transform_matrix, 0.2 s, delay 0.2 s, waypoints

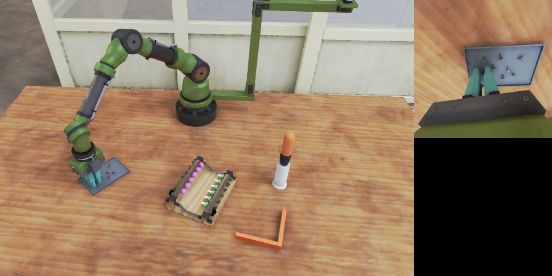R 394 -310 15, 0 0 -100, -84 54 0, 12. Camera 1109 109 884, -74 -4 -68, -6 100 0
matrix: -0.545 -0.838 0.000 0.394 -0.838 0.545 0.000 -0.310 0.000 -0.001 -1.000 0.015; gripper: 0.012

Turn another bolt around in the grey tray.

matrix: -0.673 -0.740 0.000 0.385 -0.740 0.673 -0.001 -0.307 0.000 0.000 -1.000 0.042; gripper: 0.026
